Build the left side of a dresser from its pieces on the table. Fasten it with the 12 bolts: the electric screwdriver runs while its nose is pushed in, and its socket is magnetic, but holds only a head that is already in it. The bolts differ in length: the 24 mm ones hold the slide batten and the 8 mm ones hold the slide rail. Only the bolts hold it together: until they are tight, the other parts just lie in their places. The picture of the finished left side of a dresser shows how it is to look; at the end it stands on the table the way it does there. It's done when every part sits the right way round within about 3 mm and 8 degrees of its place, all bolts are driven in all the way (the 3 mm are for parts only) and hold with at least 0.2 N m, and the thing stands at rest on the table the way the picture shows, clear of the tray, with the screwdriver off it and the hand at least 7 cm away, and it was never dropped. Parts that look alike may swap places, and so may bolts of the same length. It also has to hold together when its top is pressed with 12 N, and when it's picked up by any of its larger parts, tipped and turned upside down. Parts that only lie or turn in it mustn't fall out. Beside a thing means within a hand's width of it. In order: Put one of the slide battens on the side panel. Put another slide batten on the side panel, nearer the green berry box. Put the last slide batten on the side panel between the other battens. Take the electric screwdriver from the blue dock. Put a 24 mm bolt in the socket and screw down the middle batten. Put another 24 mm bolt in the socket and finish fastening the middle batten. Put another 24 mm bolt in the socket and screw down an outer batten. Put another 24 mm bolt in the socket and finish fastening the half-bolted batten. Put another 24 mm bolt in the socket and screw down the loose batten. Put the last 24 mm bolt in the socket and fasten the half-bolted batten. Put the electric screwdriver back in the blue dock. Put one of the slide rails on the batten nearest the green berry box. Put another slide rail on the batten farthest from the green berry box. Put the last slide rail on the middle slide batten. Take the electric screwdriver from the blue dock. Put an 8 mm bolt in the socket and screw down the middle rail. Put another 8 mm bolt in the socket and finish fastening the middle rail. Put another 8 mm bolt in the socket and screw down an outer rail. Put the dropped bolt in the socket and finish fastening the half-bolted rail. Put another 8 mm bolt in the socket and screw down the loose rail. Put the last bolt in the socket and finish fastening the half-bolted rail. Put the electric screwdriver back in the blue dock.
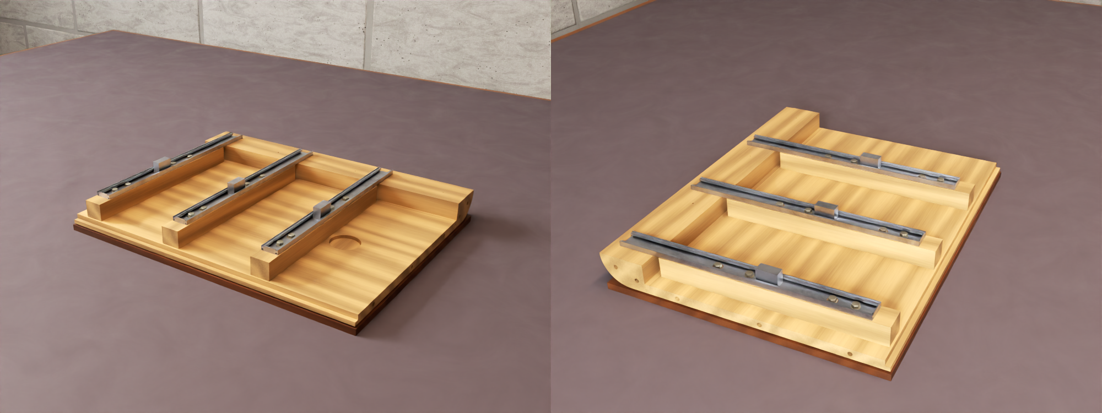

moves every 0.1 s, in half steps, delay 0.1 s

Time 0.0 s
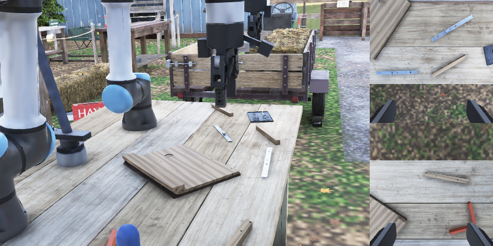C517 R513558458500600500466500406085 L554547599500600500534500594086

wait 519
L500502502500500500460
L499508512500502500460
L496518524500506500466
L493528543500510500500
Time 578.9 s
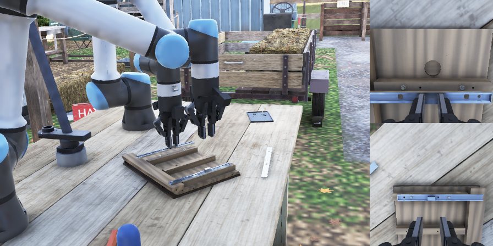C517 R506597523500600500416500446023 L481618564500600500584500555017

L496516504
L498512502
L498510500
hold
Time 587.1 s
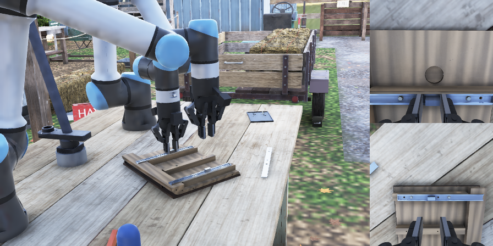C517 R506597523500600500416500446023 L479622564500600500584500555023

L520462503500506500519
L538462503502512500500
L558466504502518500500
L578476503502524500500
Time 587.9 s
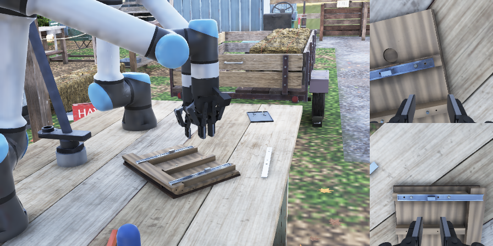C517 R506597523500600500416500446023 L505611566499600502596500529042

L601506505502530500500
L599510507502530500500
L601512507502530498500
L599514505502530498500
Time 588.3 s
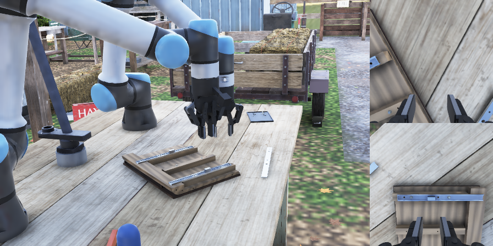C517 R506597523500600500416500446023 L524613567499600504600500509042

L595518505502528500500
L597522511502528500500
L591524512502526498500
L579524507502524498500
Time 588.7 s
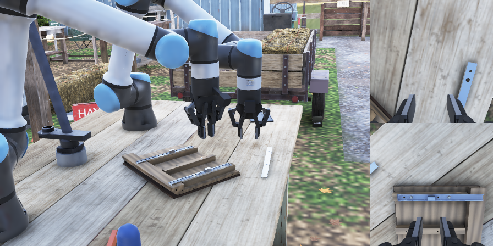C517 R506597523500600500416500446023 L546616569500600505599501487042

L560524504502520498500
L540518503500512498500
L522512500500506498500
L508504499
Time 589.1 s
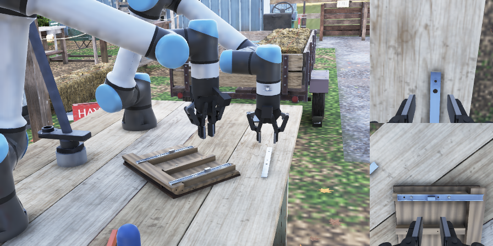C517 R506597523500600500416500446023 L560621570501600506596501473042

hold
hold
hold
hold
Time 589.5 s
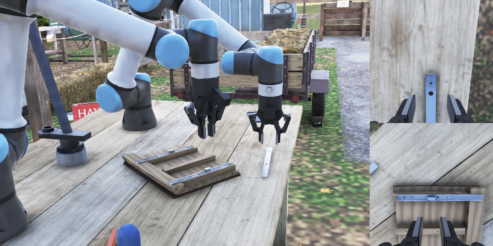C517 R506597523500600500416500446023 L561622570502600506596500472042

L500500500
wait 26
L500502500
L500510498
L498522498
L496532498
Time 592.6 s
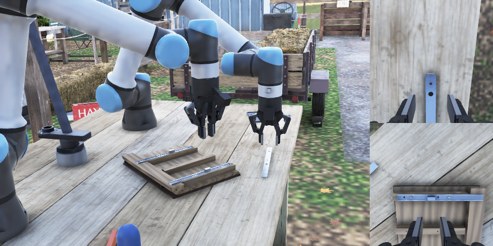C517 R506597523500600500416500446023 L561623569502600506596500472042

L498534500
L500524500
L500514500
hold
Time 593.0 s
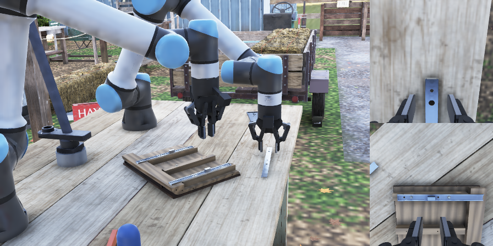C517 R506597523500600500416500446023 L561629569502600506596500472042

hold
L500500500500500500460
L500500500500500500460
L500500500500500500460
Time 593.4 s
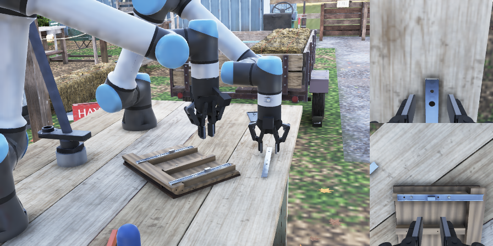C517 R506597523500600500416500446023 L560630569501600506596500472031

L500500500500500500483
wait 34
R498500502500498498511 L500498500
R495500508499498492500 L500490500
R489498517497496482500 L500480500500500502500
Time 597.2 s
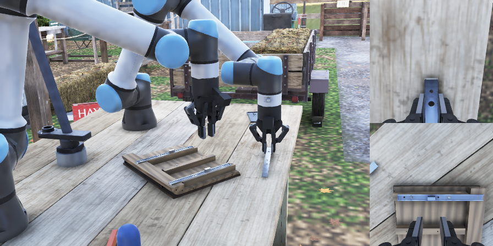C517 R506597524500600500416500445023 L560630569501600506596500472016

R480494529492494468500 L494466500502498506500
R473492540489492455500 L486456499507496514500
R463490551486490443500 L472442500512492525500
R458488559485488435500 L458436501517486537500
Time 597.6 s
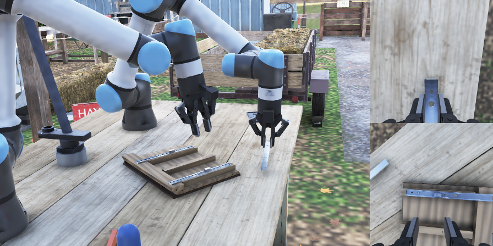C517 R503596530522597495420515441034 L559623569497600508596505473016

R456486563485486433500 L448438502523482546500
R454486563485486433500 L440444500528480554500
R454488563485488431500 L438448500528478558500
R458490561485488433500 L438452500528478558500
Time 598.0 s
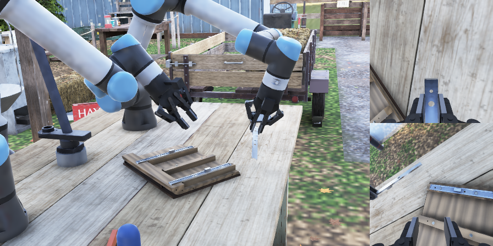C517 R493593543565575489441542431034 L548610570466591522592537488016

R466492557486490439500 L438454500528478560500
R475494548486492445500 L440458498528478560500
R491500537489492457500 L440462496528478560500
R506504524494494470500 L439464494528478560500
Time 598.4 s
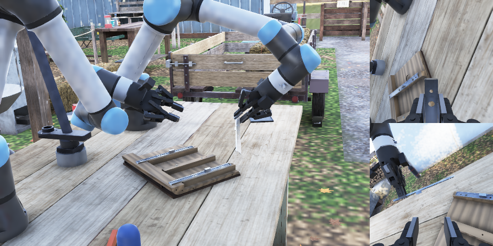C517 R485590556593535490471554421034 L533599570426560530566574516016

R515506511497498484500 L439466494528478560500
R516506503 L439470494528478560500
L439472494528478560500
R504502500500500498500 L443476492528478558500
